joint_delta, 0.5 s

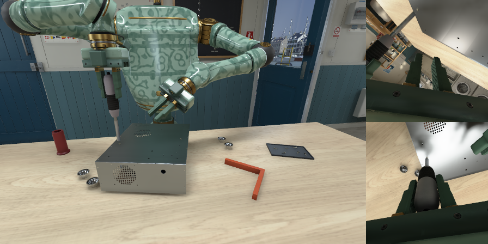R joints 95 37 -90 105 -126 109 49, 462 -155 270, 1 0 -100, 29 96 0, 31. L joints 72 34 -95 110 36 -31 86, 475 -35 202, 43 -75 -51, 57 66 -49, 18. Torso joints 364. Base. Camera 978 -21 364, -93 13 -35, 15 99 -1

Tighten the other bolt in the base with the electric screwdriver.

R488500497500494489505469 B500500500
